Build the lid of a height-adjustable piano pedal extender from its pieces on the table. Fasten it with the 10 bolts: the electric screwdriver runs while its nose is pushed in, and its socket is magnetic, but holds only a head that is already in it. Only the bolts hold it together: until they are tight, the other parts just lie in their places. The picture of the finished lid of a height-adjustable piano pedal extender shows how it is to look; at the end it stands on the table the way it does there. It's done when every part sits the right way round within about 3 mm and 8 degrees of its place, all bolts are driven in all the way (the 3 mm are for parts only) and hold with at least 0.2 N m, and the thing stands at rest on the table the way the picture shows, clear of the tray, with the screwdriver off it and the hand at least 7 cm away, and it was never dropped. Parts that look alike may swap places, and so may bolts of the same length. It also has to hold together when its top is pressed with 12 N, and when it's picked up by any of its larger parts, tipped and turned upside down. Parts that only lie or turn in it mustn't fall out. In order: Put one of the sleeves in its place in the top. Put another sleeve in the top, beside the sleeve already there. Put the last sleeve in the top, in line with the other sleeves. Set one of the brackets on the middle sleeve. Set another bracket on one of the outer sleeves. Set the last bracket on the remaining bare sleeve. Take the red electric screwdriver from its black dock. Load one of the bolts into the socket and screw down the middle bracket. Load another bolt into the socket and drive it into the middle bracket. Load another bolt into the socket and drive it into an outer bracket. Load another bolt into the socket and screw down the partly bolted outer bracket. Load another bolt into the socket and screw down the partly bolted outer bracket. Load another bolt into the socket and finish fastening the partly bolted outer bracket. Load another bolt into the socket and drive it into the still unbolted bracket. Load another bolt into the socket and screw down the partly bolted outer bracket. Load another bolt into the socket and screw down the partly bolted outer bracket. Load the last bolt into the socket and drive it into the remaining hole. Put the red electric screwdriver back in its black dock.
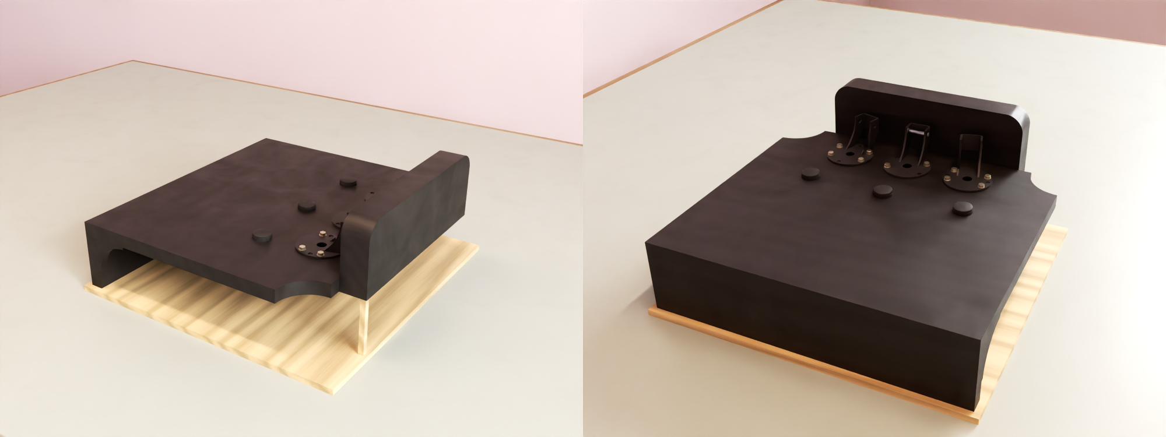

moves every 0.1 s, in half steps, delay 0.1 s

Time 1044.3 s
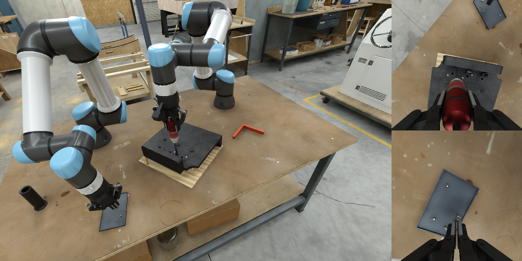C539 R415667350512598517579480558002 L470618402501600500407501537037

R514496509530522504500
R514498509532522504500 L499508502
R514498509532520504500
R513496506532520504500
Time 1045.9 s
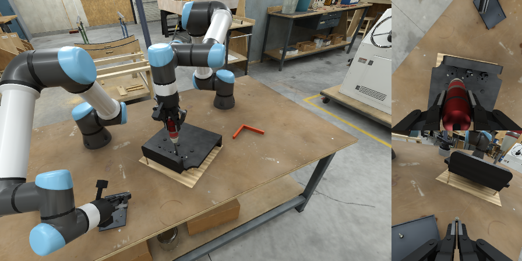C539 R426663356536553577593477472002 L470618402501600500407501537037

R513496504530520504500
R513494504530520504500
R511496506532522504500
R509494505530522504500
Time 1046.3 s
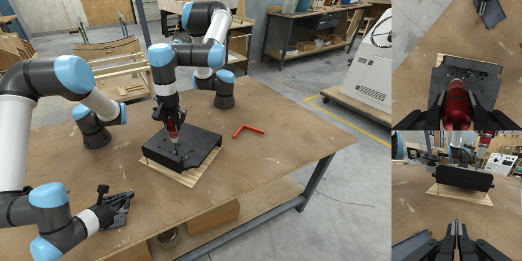C539 R429661357547536581588489454002 L470618402501600500407501537037

R515496513527520502500
R525496527520514502500
R527496534512508502500
R523496533504504499500
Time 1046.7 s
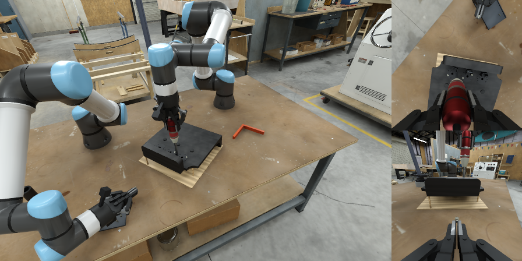C539 R433660361556523580582500442002 L470618402501600500407501537037

R513498523
R505500510
hold
hold
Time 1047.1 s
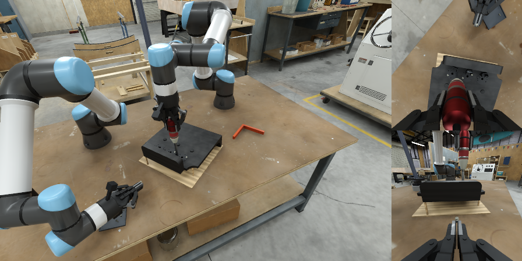C539 R436660365557522579581500441002 L470618402501600500407501537037

R500500500
hold
hold
hold
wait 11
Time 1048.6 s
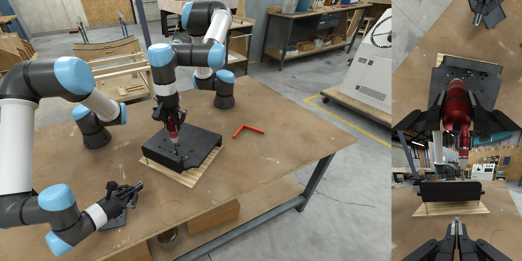C539 R436660365557522579581500442002 L470618402501600500407501537037

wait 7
L500510500
hold
hold
hold
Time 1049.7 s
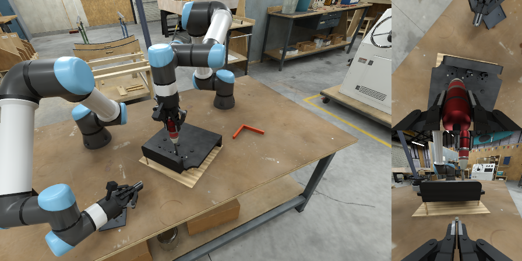C539 R436660365557522579581500442002 L470618402501600500407501537037

hold
hold
hold
hold
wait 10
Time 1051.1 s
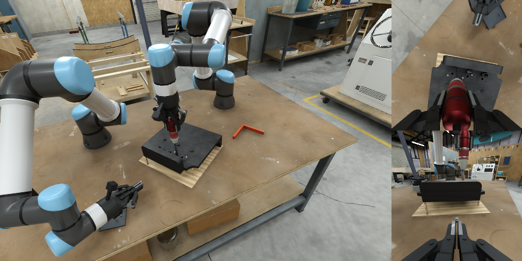C539 R436660365557522579581500442002 L470618402501600500407501537037

hold
hold
hold
hold
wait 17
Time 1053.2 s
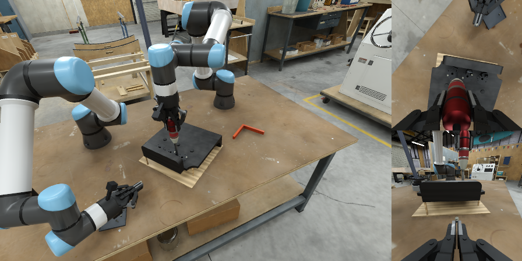C539 R436660365557522579581500442002 L470618402501600500407501537037

hold
hold
hold
L500504500
L500496500
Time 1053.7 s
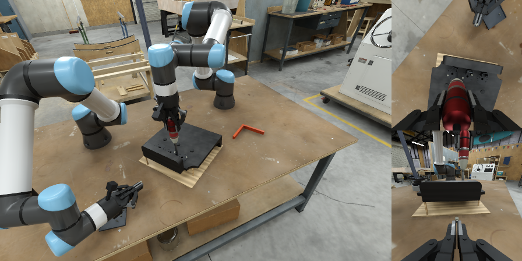C539 R436660365557522579581500442002 L470618402501600500407501537037

L500490500
L500488500
L501486498
hold
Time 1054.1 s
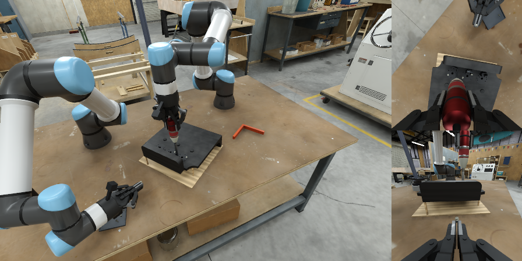C539 R436660365557522579581500442002 L470616402501600500407501537037

L500496500
hold
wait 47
L500490500
L499474502
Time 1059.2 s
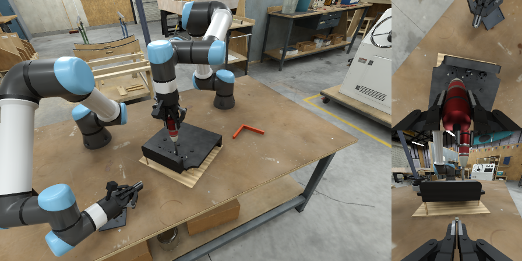C539 R436660365557522579581500442002 L470615402501600500407500537037

L495456503500502500500
L488444504500504500500
L473434506500508500500
L451424503500514500500
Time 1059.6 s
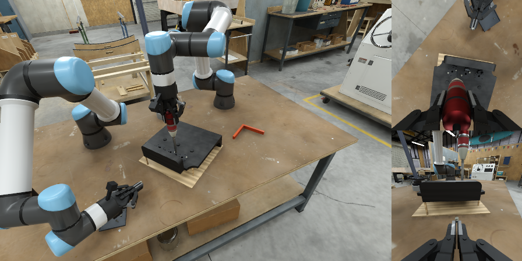C539 R436660365557522579581500442002 L468606403501600500408501539037

L434422497500520500500
L429424491500524500500
L428430483502530501500
L430444471502534501500
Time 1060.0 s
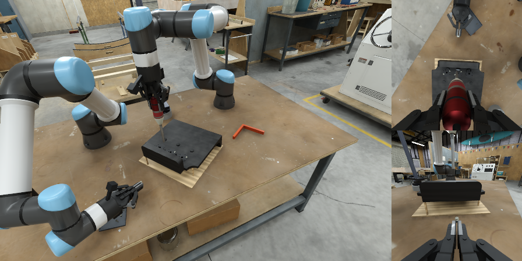C539 R436660365557522579581500442002 L455589402501600499415501553037

L435468455502536501500
L449500443499536502500
L464532431499536502500
L476556427500532500500
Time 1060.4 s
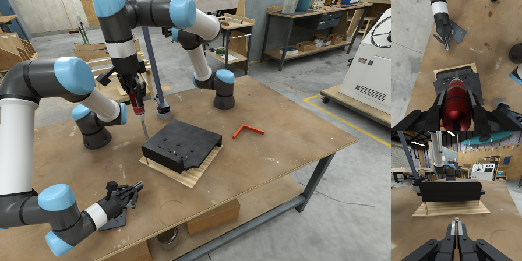C539 R436660365557522579581500442002 L442585392500600500433500574037

L488572427500528500500
L498582430499524502500
L501580439499518502500
L500572454500512500500
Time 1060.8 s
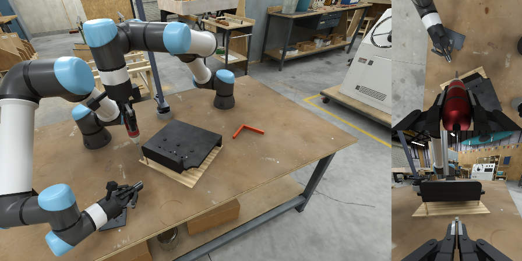C539 R436660365557522579581500441002 L440601377500600501449499586037

L496554467498508499500
L494536479
L495518490
L497506497
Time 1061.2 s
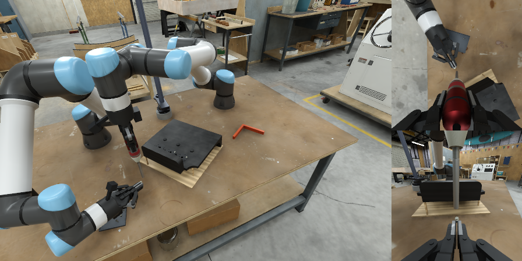C539 R436660365557522579581500442002 L439612370500600500453500588037

hold
hold
hold
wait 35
R500500500500500500508
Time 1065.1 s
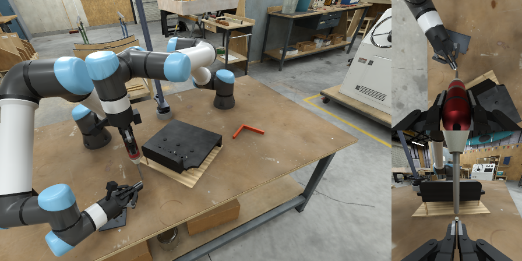C539 R436660365557522579581500442002 L439612370500600500453500588037

R502500501503500499500
R503498503508500494500
R504500506514500490500
R504502508516500489500
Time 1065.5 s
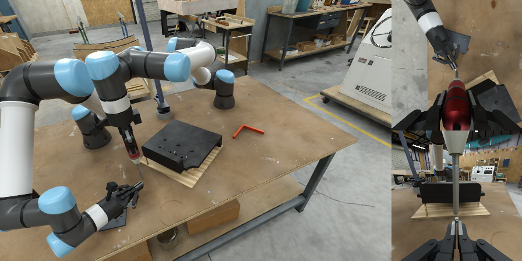C539 R436660366558516580581500441003 L439612370500600500453500588037

R504502508516500489500
R504502506516500489500
R504504506514500490500
R503504505509500492500
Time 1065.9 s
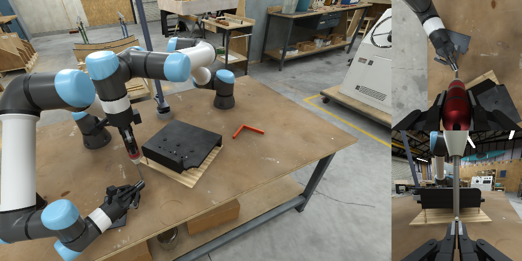C539 R437660367558502581581500441003 L439612370500600500453500588037

R501502503505500497500
R500498500
R500496500
R500494500
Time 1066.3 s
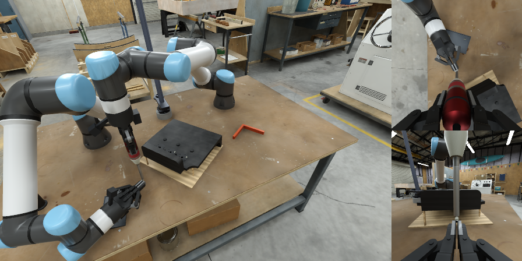C539 R437660368559500581581501441003 L439612370500600500453500588037

R500494500
R498494499
R498494499
R500494500
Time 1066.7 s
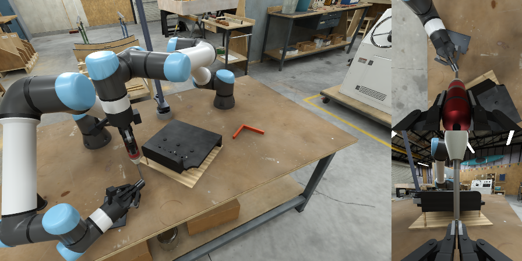C539 R437659368559500581581501441003 L439612370500600500453500588037

hold
hold
hold
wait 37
R500498500501500498506
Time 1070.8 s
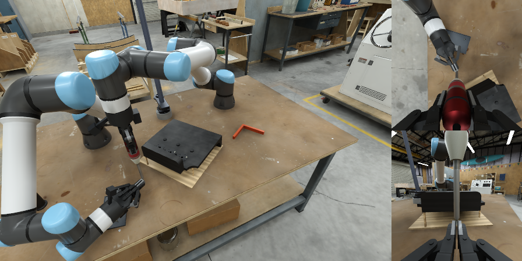C539 R437659368559500581581501441003 L439612370500600500453500588037

R505496504
R508496507
R503496505
R494498500
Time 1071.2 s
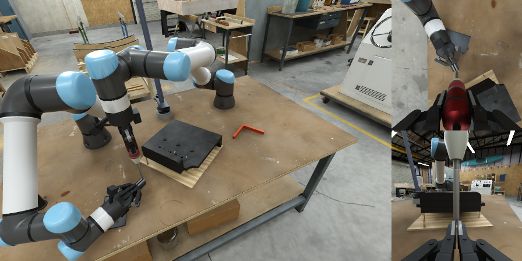C539 R438659368558500581581500442002 L439612370500600500453500588037

R492498499 L498502499
R495498503
R503496503 L500502500501494498500
R510496501 L501502498501484498500
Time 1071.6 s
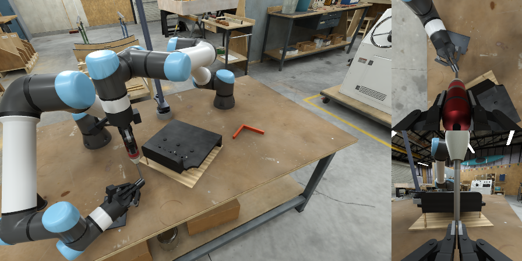C539 R437658369559500581581500441002 L439612370499600500452499587037

R508496501 L501502498500466500500
R503496499 L498498499499450502500
R494496498 L498500499499440504500
R489496501 L498500499499436502500
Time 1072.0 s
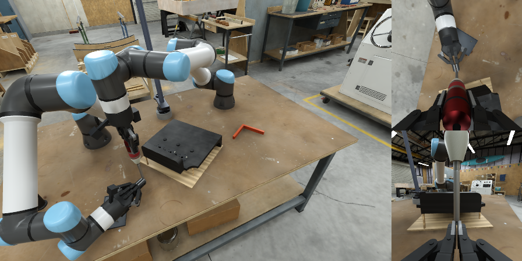C539 R438658368558500581581500442002 L439612370500600500425500567037

L498500499499434502500
R501498503 L501502498500434500500
L503500499500434500500
R502498501 L501502498500436500500
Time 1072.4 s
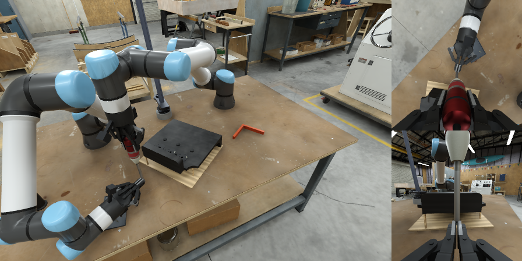C539 R437658369558500581581500442002 L439612370500600501403499523037

R500498500 L500500500500436500500
L500502500500440500500
hold
L500500500498498499500
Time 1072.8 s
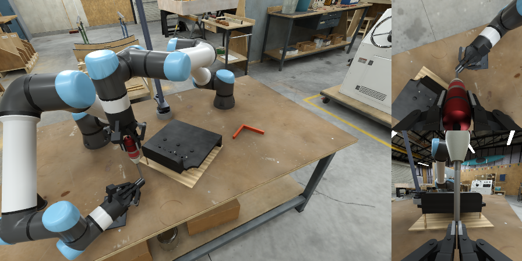C539 R437658369558500581581500442002 L439612370500600501401500485037

R500500500 L500502500498516499500
L498500499500522500500
R500500500 L499500497500520500500
L498500499500516500500
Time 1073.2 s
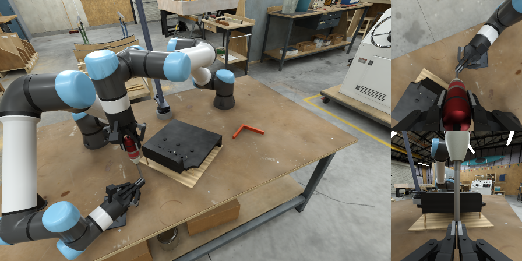C539 R437658369559500581581500441002 L439612370500600500400500498037

R500500500 L500500500500510500500
hold
hold
hold
hold
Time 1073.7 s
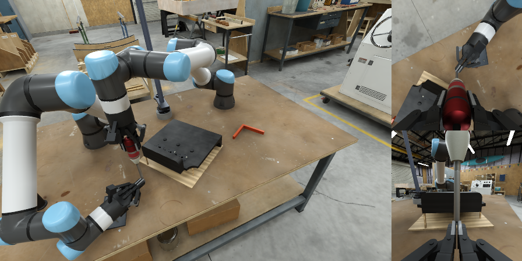C539 R437658369559500581581500441002 L439612370500600501400500502037

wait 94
R500500500500500500514
R500500500500500500503
hold
hold
R499500497
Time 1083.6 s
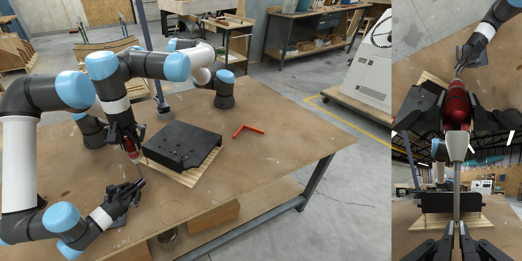C539 R437658369558500581581500442008 L439612370500600500400500502037

R490504486
R479510474499500502500
R466510470494500506500
R458508474486500510500 L500496500
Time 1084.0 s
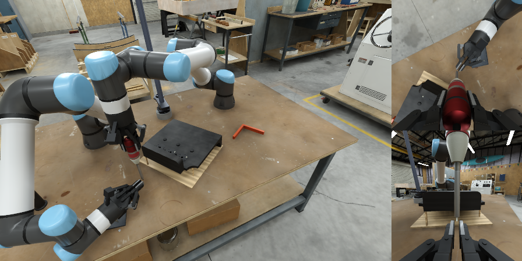C539 R434660365559501581581501441008 L439612370500600501400500502037

R457508490478502516500 L503484503
R460508508472502522500 L508468509500502500500
R466506514468500525500 L522448524497508501500
R467508510468500525500 L537438542500512500500
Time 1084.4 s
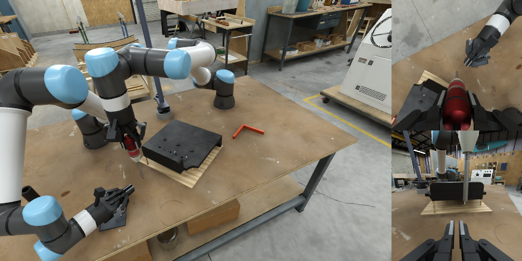C539 R425662364558522579580501440008 L440608371500600500400500503037

R468508506468502525500 L549434556500514500500
R469506505467502525500 L555438564501516498500
R470506501467500525500 L560448568500518500500
R472508497468500525500 L562466569501520498500
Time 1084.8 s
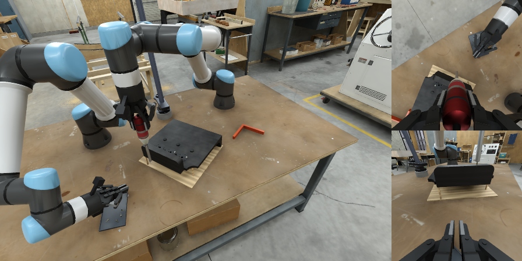C539 R418663365552549570579502439008 L451595384500600500401500515037

R474506496468500525500 L563492571501520498500
R477506494467502525500 L563512571501520498500
R480508491466502527500 L558532567501518498500
R478510489468500527500 L550542559501516498500
